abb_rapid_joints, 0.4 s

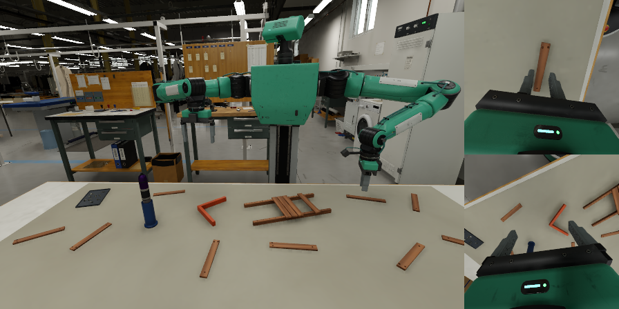R joints 85 62 -81 117 -90 96 -126, 506 -301 266, 0 -1 -100, -3 100 -1, 110. L joints 62 78 -94 129 65 -70 -37, 370 365 60, 0 0 -100, -100 5 0, 32. Torso joints 653. Base. Camera 1326 107 515, -90 -29 -33, -30 95 -4
T_ROB_R: MoveAbsJ [85.2,61.6,-80.5,117.3,-89.9,95.9,-126.3], vmax, fine, tool0;
T_ROB_R: g_MoveTo 110.0;
T_ROB_L: MoveAbsJ [61.6,78.4,-93.6,129.0,64.5,-69.7,-37.3], vmax, fine, tool0;
T_ROB_L: g_MoveTo 31.7;
Set_torso [653.0];
Set_base [0.0,0.0,0.0];

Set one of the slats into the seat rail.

T_ROB_R: MoveAbsJ [85.6,61.6,-80.3,117.3,-89.5,96.3,-126.3], vmax, fine, tool0;
T_ROB_L: MoveAbsJ [62.0,74.3,-99.5,126.2,60.4,-66.2,-34.2], vmax, fine, tool0;
Set_torso [648.9];
